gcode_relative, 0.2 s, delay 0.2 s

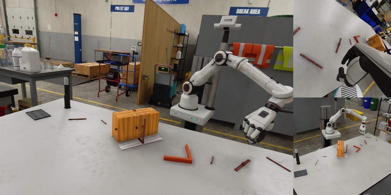R 412 513 60, -11 -3 -99, 87 -49 -9, 4, tips 24 48 155, 25 86 157, 9 62 105, -14 57 94, -30 55 85. Base. Camera 1416 439 503, -80 -52 -30, -56 82 10

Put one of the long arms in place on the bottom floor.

G91 G1 X-3.3 Y19.3 Z-10.5 A0.6 B-2.3 C-0.4 S4.3
